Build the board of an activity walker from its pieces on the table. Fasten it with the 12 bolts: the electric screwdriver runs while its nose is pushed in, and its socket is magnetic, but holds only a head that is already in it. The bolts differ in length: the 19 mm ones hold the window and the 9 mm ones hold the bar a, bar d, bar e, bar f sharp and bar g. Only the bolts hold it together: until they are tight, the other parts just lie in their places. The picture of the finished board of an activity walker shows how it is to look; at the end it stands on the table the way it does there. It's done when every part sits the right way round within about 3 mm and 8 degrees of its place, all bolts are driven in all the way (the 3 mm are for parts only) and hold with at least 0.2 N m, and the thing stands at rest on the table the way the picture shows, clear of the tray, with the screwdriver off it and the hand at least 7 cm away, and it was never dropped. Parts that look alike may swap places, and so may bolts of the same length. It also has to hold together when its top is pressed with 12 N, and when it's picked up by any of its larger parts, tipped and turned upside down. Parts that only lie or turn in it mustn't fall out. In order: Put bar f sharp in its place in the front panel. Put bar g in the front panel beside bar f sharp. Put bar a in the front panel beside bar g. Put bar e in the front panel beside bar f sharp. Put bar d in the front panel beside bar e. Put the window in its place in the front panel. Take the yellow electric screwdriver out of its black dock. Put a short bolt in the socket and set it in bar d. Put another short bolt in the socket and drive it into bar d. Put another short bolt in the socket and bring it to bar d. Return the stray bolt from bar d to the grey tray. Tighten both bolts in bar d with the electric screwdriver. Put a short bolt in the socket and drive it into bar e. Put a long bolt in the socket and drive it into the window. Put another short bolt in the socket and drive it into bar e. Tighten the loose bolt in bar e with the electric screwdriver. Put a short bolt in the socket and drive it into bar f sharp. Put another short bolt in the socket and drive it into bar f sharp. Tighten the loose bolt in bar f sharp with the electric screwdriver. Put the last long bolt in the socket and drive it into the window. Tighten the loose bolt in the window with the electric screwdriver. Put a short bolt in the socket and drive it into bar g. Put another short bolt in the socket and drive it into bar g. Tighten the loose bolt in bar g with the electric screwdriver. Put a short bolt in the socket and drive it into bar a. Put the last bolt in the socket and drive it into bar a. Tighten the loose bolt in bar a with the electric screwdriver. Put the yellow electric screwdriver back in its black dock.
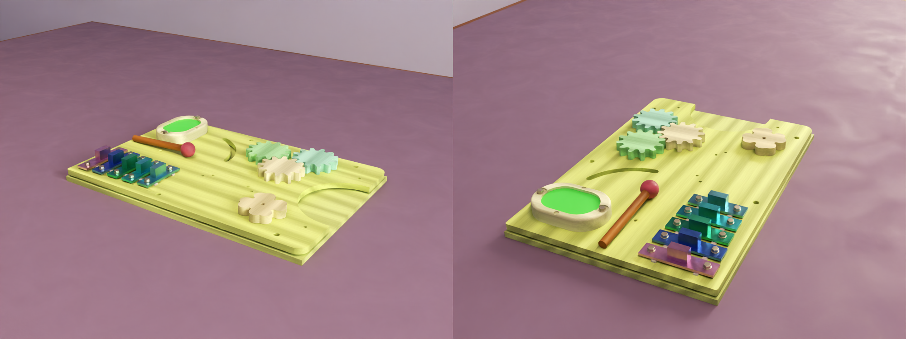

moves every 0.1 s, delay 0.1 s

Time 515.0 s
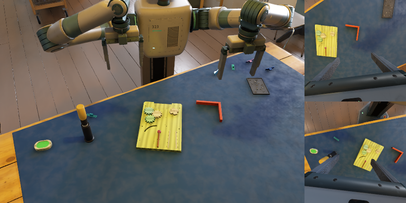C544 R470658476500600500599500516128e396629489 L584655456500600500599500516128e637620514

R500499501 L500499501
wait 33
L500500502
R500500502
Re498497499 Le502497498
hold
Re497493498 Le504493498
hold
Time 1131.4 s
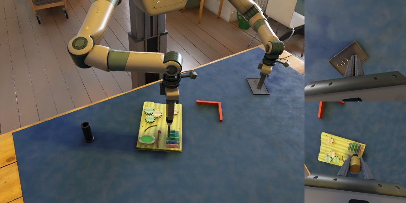C544 R518696440501600499504499400034e434627460 L656738532499600501450500413002e649662617

L500504501500503500515
L499502501500501500510
L499500501
hold
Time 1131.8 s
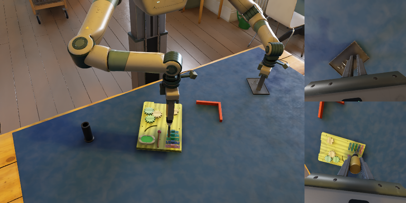C544 R518696440501600499504499400034e434627460 L656740532499600501447500415012e649662617

L499498501
L500493501
L500489501500498500500
L500488500499491500500
L499490499499482500497
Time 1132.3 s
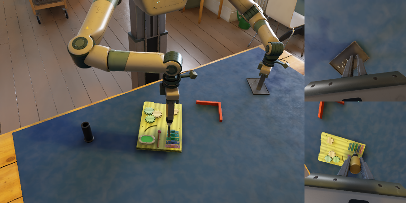C544 R518696440501600499504499400034e434627460 L656739533499600501447500415012e649662617

L498494499499474501506
L497497498499468501500
L497498498499465501500
L497499498498464501500
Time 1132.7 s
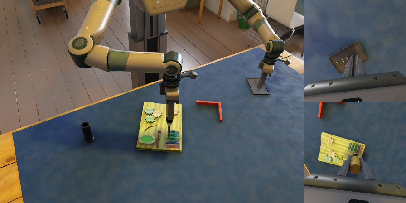C544 R518696440501600499504499400034e434627460 L656736532499600499469499405008e648663618

L497499498498464502500e486515498
L498499498499464502500
L498498498499464502500
L498499498500464502500
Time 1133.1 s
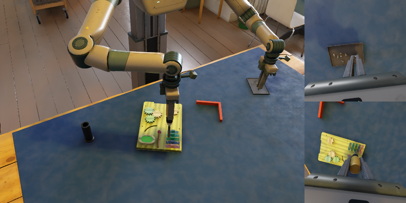C544 R518696440501600499504499400034e434627460 L655736531497600497509497400008e644667618

L498499498499464502500
L498499497499464502500
L498499499500464503500
L497499498500465503500
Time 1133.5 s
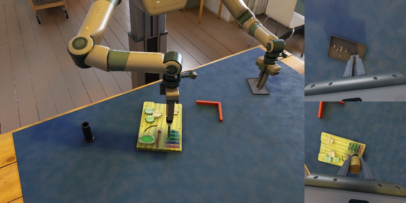C544 R518696440501600499504499400034e434627460 L655736530496600495548497412008e640671618

L498498499500467503500e483514493
L497499499500471502500
L498499500500478501500
L498499500500485501500
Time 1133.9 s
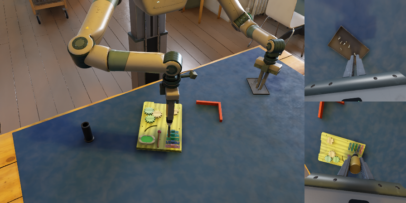C544 R518696440501600499504499400034e434627460 L654736530495600493577499436008e635676617

hold
hold
hold
hold
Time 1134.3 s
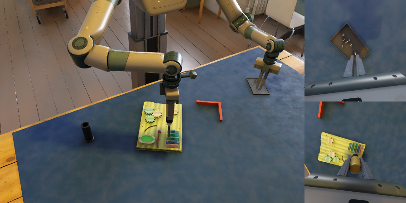C544 R518696440501600499504499400034e434627460 L654736530495600493585500447008e633677616

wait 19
L499499500500502500500
L499500499500506500500
L498502499500509500500
L498504499499510500500
L498505499499509500500
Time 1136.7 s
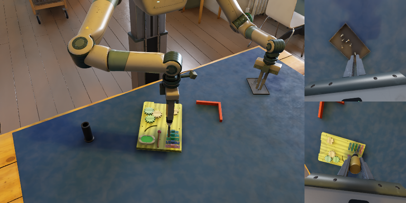C544 R518696440501600499504499400034e434627460 L654736529495600493582500443008e633677616

L499505500
L500505500500503500500
L500505501
L499505501
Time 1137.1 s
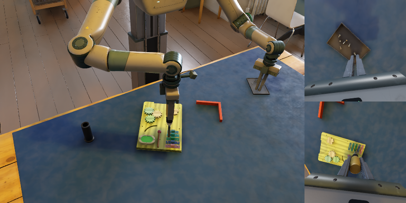C544 R518696440501600499504499400034e434627460 L653738529494600493577500436008e634676616

L499504501
L499504501
hold
L500502500
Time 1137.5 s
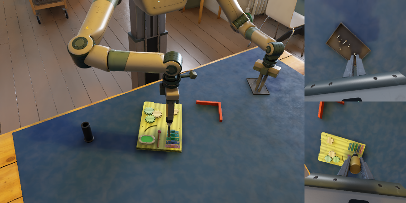C544 R518696440501600499504499400034e434627460 L653740529494600493577500436008e633677615

L500502500
L499502500
L499502501
L499499501
hold
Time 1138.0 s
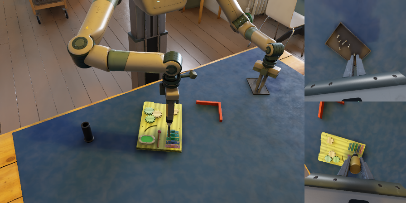C544 R518696440502600499504499400034e434627460 L653741529494600493577500436008e633677615

hold
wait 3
L500499501500500500503
L500499501500500500503
L500499501500500500497
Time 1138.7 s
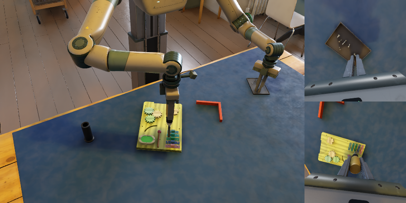C544 R518696440501600499504499400034e434627460 L653741529494600493577500436009e633677615

hold
L499499500500500500495
hold
hold
